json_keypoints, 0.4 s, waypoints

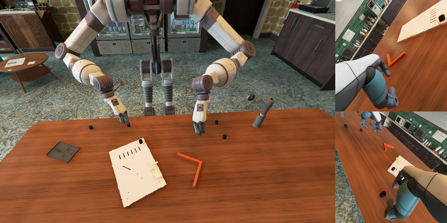R 455 -210 813, 0 1 -100, 85 52 0, 23, tips 24 28 134, 25 89 135, 8 54 94. L 584 243 844, 11 25 -96, -94 34 -2, 23, tips 24 -28 133, 25 -88 135, 9 -54 93. Base. Camera 1112 38 1487, -73 3 -68, 5 100 -2
{"right": {"points": [455.1, -211.1, 933.1, 436.5, -221.2, 813.0, 473.6, -198.6, 813.2], "thumb": [23.6, 27.6, 133.6], "index": [24.9, 88.7, 135.1], "middle": [8.1, 54.3, 93.5]}, "left": {"points": [570.8, 213.1, 959.5, 564.1, 250.7, 843.8, 604.4, 236.2, 844.7], "thumb": [23.9, -28.1, 133.2], "index": [25.2, -88.3, 134.9], "middle": [8.7, -54.4, 92.6]}, "base": [0.0, 0.0, 0.000]}

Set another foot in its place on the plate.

{"right": {"points": [454.6, -211.3, 932.9, 436.0, -221.7, 812.8, 473.3, -198.9, 813.0], "thumb": [23.7, 27.9, 133.6], "index": [24.4, 88.2, 134.9], "middle": [8.1, 53.7, 93.8]}, "left": {"points": [574.4, 323.4, 963.7, 559.4, 343.2, 844.4, 600.6, 330.7, 844.9], "thumb": [23.9, -27.9, 133.2], "index": [25.3, -88.3, 134.8], "middle": [8.7, -54.4, 92.7]}, "base": [-0.3, -0.4, 0.001]}
